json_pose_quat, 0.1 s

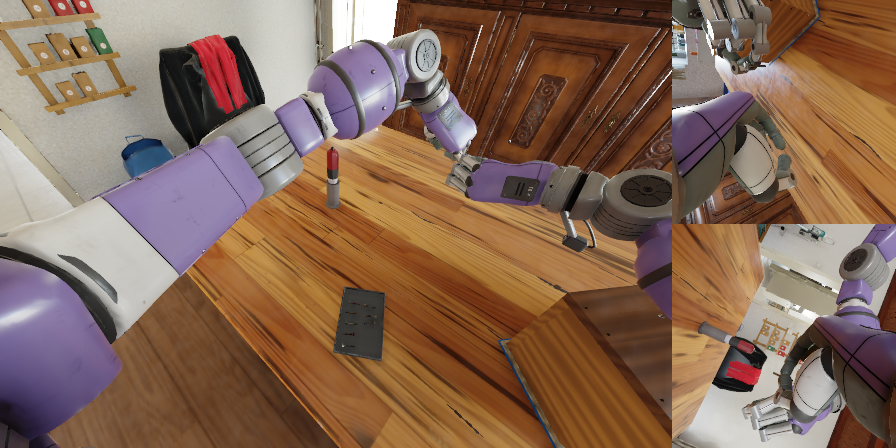R 628 23 279, 79 57 -23, -58 81 0, 0, tips 18 40 106, 19 53 108, 7 43 70, -10 41 62. L 721 69 254, 66 2 -75, 28 92 28, 2, tips 18 -34 106, 18 -59 108, 6 -43 74, -10 -40 66. Base. Head 28 46. Camera 158 38 555, 62 32 -72, 46 -89 0
{"right": {"position": [0.628, 0.023, 0.279], "rotation": [0.588, -0.241, 0.748, 0.191], "gripper": 0.000, "thumb": [0.018, 0.040, 0.106], "index": [0.019, 0.053, 0.108], "middle": [0.007, 0.043, 0.070], "ring": [-0.010, 0.041, 0.062]}, "left": {"position": [0.721, 0.069, 0.254], "rotation": [0.346, 0.183, 0.916, 0.081], "gripper": 0.002, "thumb": [0.018, -0.034, 0.106], "index": [0.018, -0.059, 0.108], "middle": [0.006, -0.043, 0.074], "ring": [-0.010, -0.040, 0.066]}, "base": [0.000, 0.000, 0.000], "head": [0.481, 0.797]}

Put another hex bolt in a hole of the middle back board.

{"right": {"position": [0.628, 0.022, 0.279], "thumb": [0.018, 0.041, 0.105], "index": [0.020, 0.051, 0.107]}, "left": {"position": [0.721, 0.069, 0.255], "rotation": [0.346, 0.183, 0.916, 0.082]}, "base": [-0.002, -0.021, -0.013]}
